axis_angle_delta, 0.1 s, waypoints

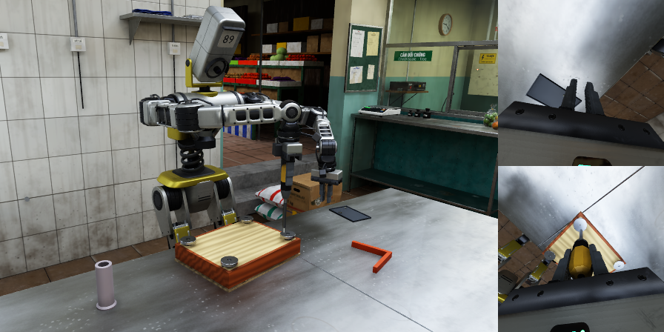R 529 -27 252, 0 0 -100, 91 -42 0, 31. L 408 318 85, -2 7 -100, -96 -28 0, 17. Base. Camera 1338 -854 587, -74 62 -25, 64 77 2

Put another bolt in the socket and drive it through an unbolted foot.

right position: 0.0 0.0 0.1; rotation: -0.20 -0.28 -0.94 0.5; gripper: 0.0
left position: -1.3 7.6 -1.1; rotation: 0.56 0.27 0.78 22.9
base: 0.0 0.0 0.0
